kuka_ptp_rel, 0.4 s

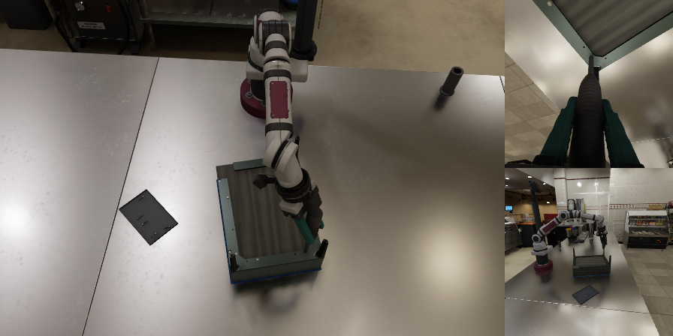R joints -5 48 53 -1 79 -86, 566 136 218, 18 36 -91, -88 47 1, 32. Camera 981 36 1108, -54 -5 -84, -8 100 0

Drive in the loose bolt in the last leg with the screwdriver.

PTP_REL {A1 0.05, A2 0.02, A3 0.21, A4 0.14, A5 -0.25, A6 -0.06}
GRIP(0.0)
